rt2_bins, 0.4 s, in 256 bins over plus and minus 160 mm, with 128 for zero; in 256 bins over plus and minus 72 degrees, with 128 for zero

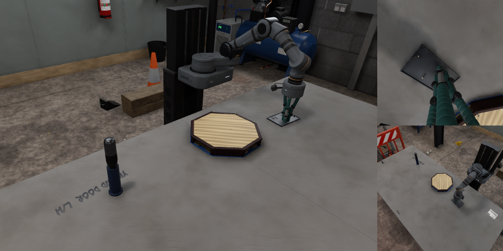R 583 86 15, 0 0 -100, 98 -18 0, 11. Base. Camera 1182 -1118 715, -63 58 -52, 66 75 4

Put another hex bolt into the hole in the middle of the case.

0 128 128 127 128 128 128 254 128 128 128
